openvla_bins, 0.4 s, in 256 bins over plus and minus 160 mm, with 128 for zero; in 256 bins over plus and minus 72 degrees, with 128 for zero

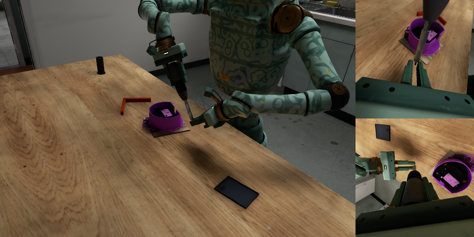R 4 -136 1034, 33 91 26, -88 19 44, 37. L 63 12 1066, -66 27 70, 57 -41 71, 11. Base. Camera 649, 2 -86 -52

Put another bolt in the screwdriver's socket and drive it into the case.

128 127 127 128 128 128 63 129 127 127 128 128 128 25 128 128 128
